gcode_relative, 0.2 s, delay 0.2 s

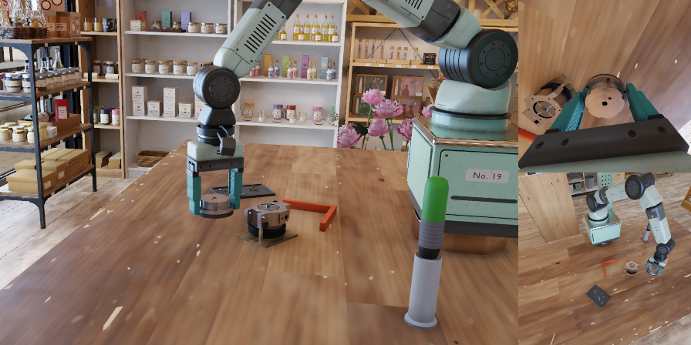R 500 178 97, 0 0 -100, 82 58 0, 72. Camera 312 1167 430, 10 -96 -26, -99 -11 3

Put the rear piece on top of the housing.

G91 G1 X-26.5 Y-38.9 Z5.1 A-0.4 B0.0 C-6.2 S61.9
